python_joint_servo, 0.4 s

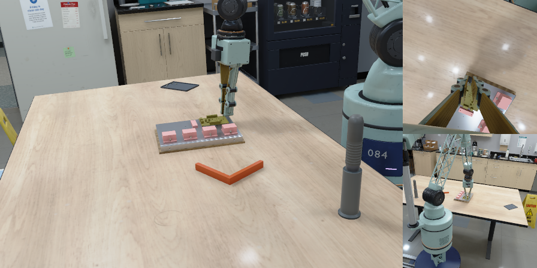R joints 74 26 138 6 11 -40, 178 -502 58, 4 -8 -100, 64 77 -4, 12. Torso joints 5. Base. Camera 1488 57 550, -83 -42 -38, -43 90 -6
arm.servo_j([1.292, 0.456, 2.417, 0.100, 0.189, -0.700])
arm.gripper.move(0.012)
torso.move(0.005)
base.move(0.000, 0.000, 0.000)

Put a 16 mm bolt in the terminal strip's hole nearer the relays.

arm.servo_j([1.299, 0.403, 2.360, -0.013, 0.328, -0.518])
arm.gripper.move(0.011)
